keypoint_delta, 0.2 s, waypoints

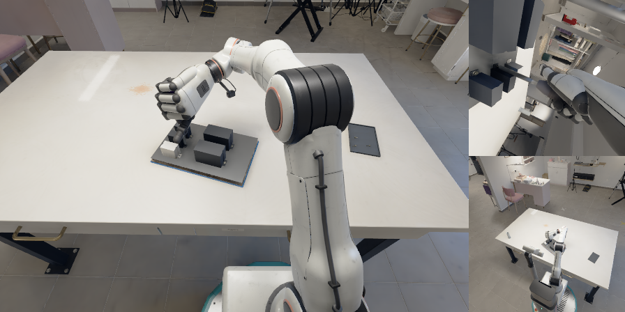R -236 422 529, -95 29 5, -5 3 -100, 0, tips 93 135 113, 30 45 97, 8 46 81, -16 46 74, -41 59 63. Base. Head 0 50. Camera 592, 0 77 64, 100 0 0

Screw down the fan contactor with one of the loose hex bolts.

R500500500500502500500502500t499500501i500500496m500503500r500502498l500500500
